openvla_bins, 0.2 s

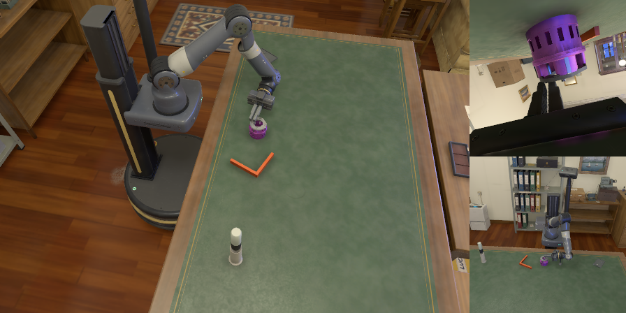R 77 -164 1520, -39 85 -36, 92 32 -23, 6. Base. Camera 1205, 0 -59 -80

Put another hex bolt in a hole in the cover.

128 129 129 128 128 128 0 128 128 128
